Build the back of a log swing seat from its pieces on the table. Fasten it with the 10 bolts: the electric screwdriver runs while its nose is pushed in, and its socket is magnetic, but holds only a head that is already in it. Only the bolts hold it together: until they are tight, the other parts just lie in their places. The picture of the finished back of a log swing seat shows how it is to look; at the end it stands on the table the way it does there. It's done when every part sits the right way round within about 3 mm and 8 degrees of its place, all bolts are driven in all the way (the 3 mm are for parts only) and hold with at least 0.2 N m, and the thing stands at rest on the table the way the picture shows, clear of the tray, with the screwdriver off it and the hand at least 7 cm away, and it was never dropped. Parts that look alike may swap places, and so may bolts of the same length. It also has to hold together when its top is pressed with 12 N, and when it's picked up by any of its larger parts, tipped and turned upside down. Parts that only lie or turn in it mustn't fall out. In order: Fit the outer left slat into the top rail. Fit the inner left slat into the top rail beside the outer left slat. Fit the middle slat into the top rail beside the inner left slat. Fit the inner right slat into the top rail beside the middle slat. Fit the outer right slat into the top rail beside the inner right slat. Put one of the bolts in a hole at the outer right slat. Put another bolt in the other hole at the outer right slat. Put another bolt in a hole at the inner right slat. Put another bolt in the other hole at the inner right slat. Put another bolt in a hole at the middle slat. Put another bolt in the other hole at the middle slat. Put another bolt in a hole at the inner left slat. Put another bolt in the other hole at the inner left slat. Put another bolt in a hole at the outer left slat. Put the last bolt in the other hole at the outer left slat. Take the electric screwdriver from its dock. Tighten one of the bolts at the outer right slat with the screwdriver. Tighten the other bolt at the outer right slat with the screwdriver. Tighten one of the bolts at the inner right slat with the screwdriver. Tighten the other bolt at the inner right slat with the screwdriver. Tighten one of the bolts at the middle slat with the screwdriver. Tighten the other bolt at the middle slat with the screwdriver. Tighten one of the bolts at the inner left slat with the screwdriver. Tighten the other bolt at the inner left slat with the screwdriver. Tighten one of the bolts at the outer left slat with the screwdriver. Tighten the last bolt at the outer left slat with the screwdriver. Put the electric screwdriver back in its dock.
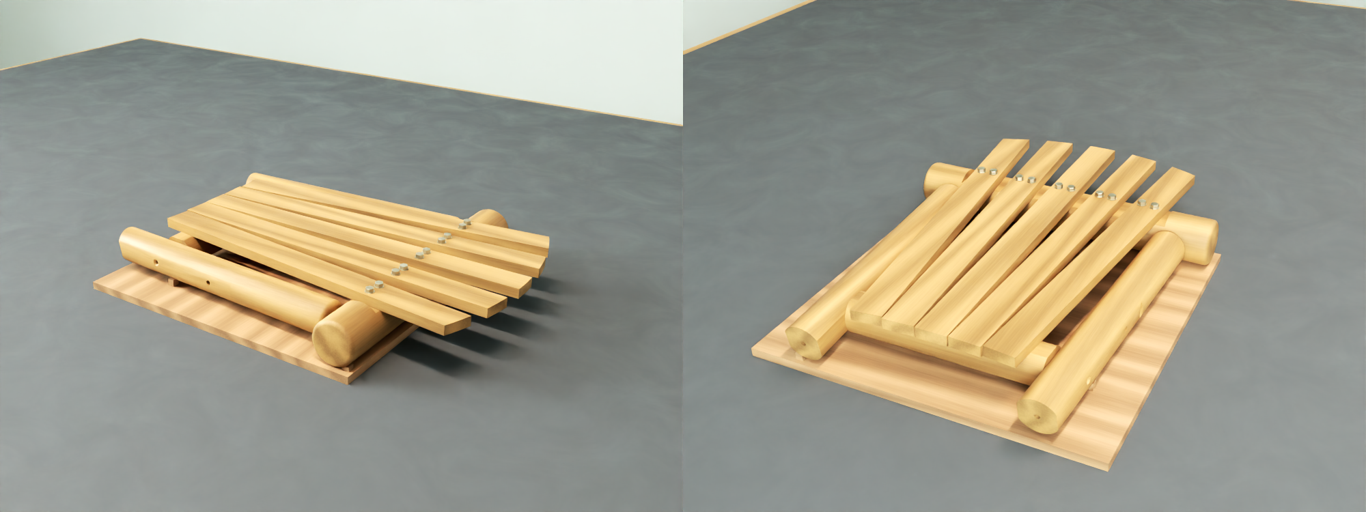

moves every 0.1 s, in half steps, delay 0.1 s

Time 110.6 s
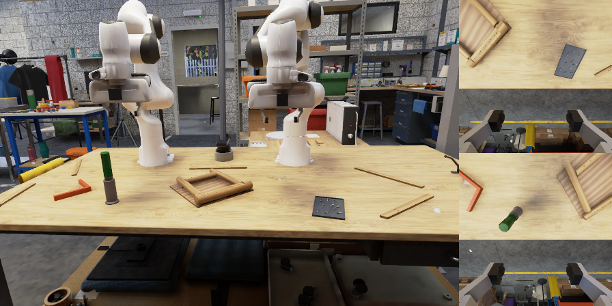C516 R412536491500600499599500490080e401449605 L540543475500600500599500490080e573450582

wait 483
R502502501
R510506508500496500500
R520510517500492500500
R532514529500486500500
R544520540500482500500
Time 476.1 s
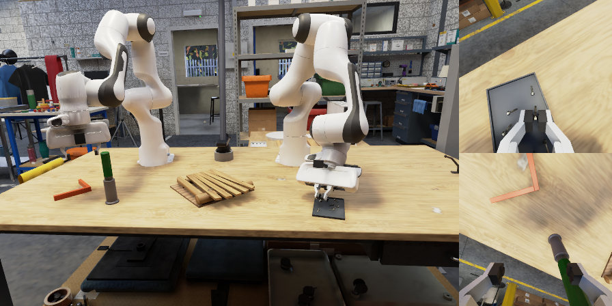C516 R366572500500600499588500547080e395452591 L570605468458570442425510566006e588468542

L461488510488548467500
L459488510488550467500
L456490511485550468500
L456490511485552470500
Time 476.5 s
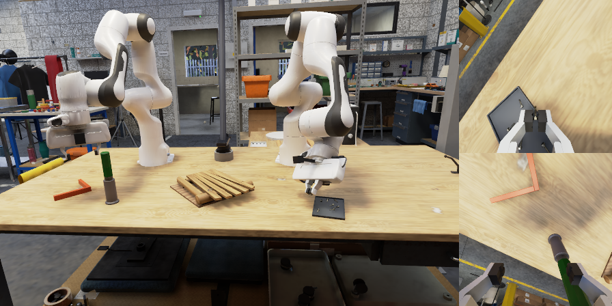C516 R366572500500600499588500548080e395452591 L562602470457575450457532584006e582465545

L458494512484552472500
L459494510484552472500
L456494511485552474500
L456492511485554476500
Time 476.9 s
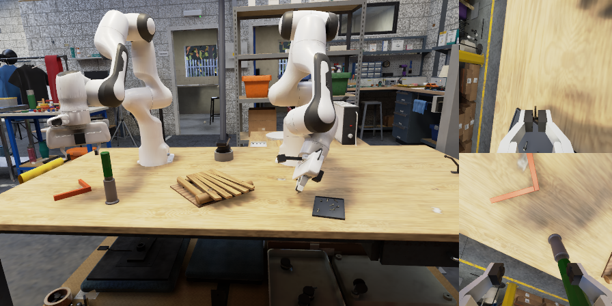C516 R366572500500600499588500547080e395452591 L553600473455579458501548588006e576464546

L456492511485556476500
L455492510484556478500
L455494510483556480500e489498503
L456496511483556482500
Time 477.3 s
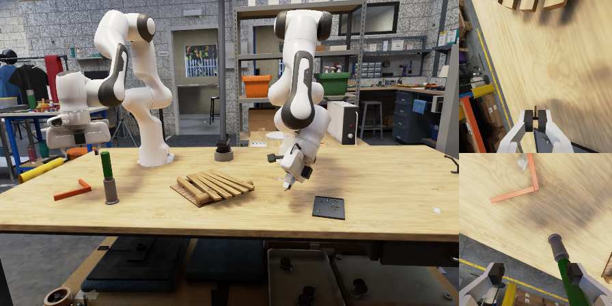C516 R366572500500600499588500547080e395452591 L543598475454582467545554571006e572463548

L456498511482556484500
L455496510482556486500
L455496510482556486500
L457496509481558487500
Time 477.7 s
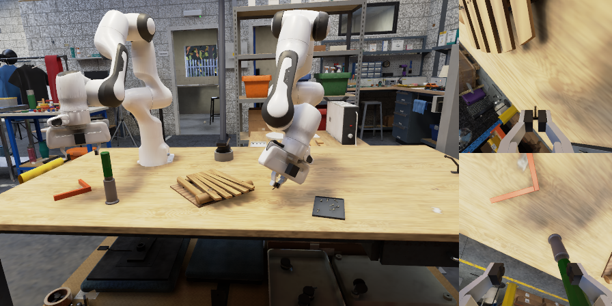C516 R366572500500600499588500547080e395452591 L534598478452585476576553537006e570463548

L456496511482558490500
L457496509482558492500
L455496510482558492500
L457496509481558494500
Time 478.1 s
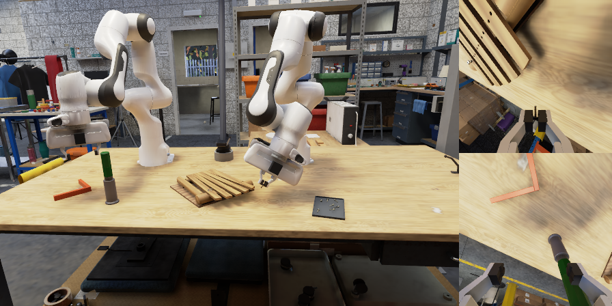C516 R366572500500600499588500547080e395452591 L524597480451586486587548492006e567463549

L456498511480558496500
L456498513482560498500
L456498513481560500500
L459496510481558500500
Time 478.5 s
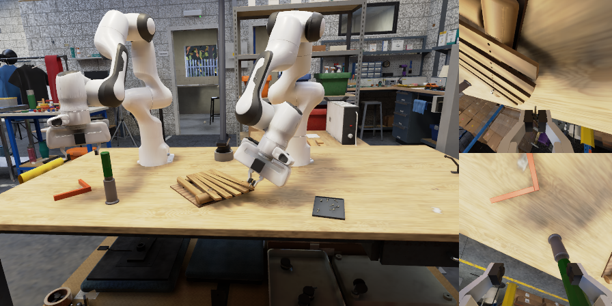C516 R366572500500600499588500547080e395452591 L515596482450587496575540447006e565464549

L458496512480558502500
L456494511480558504500
L456496511479558506500
L456494511481558506500
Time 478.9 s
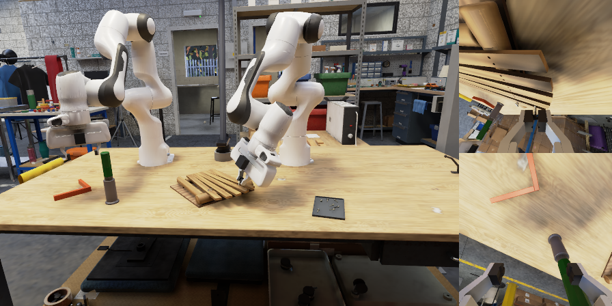C516 R366572500500600499588500547080e395452591 L506595485449586505542530415006e564465547

L457494509480558508500
L455494509480556510500
L459496510481554513500
L461496509481552513500
